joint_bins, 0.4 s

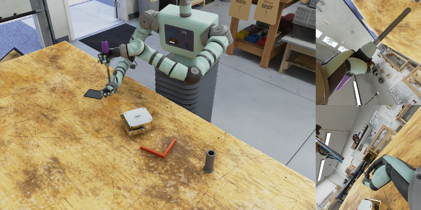R joints 14 29 -20 96 -3 14 124, 541 -153 145, 37 90 24, 93 -38 0, 0, tips 15 33 91, 16 43 91, 6 36 59. L joints 79 17 -49 92 31 -50 -29, 593 -159 368, 98 -18 -8, 19 98 7, 0, tips 30 -55 85, 17 -30 59, 4 -29 59. Torso joints 227. Base. Camera 1424 748 1026, -65 -45 -61, -56 83 0

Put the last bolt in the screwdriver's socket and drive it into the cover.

129 125 129 125 128 134 126 0 128 128 128 128 128 128 128 128 128 129 127 128 127 127 128 128 0 129 128 128 128 128 128 128 128 128 128 128 128 128
